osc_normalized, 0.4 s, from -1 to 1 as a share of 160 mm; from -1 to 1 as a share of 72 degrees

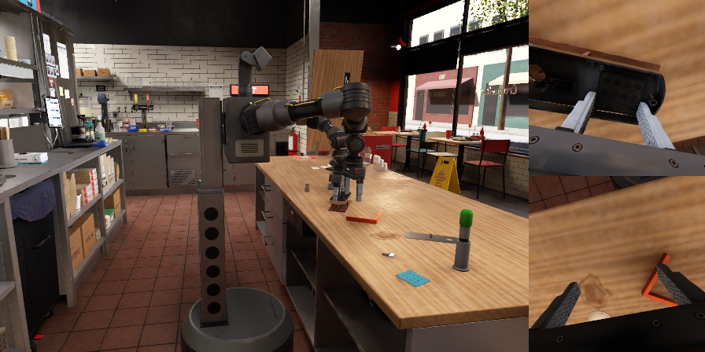R 451 -300 910, 1 0 -100, 0 100 0, 110. L 500 11 816, -9 1 -100, -52 -85 4, 59. Base. Camera -139 -1660 1272, 16 97 -19, 99 -16 0

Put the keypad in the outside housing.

[0.000, 0.000, 0.000, 0.000, 0.000, 0.000, -1.00, 0.006, -0.015, -0.012, 0.016, -0.020, -0.001, 0.10, 0.000, 0.000, 0.000]
